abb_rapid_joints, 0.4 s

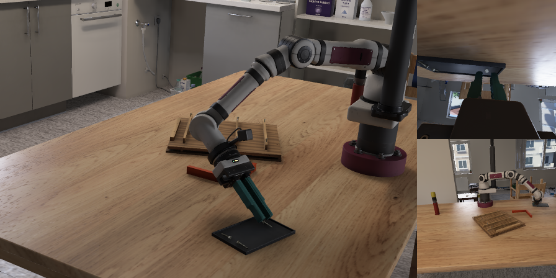R joints -56 78 54 27 92 20, 106 506 22, -77 27 -57, -32 -95 0, 13. Camera -309 1556 567, 44 -84 -32, -87 -49 6
MoveAbsJ [-56.3,77.7,53.7,27.1,91.7,20.5], vmax, fine, tool0;
g_MoveTo 13.1;

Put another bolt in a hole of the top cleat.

MoveAbsJ [-56.4,78.8,52.6,27.2,91.6,20.5], vmax, fine, tool0;
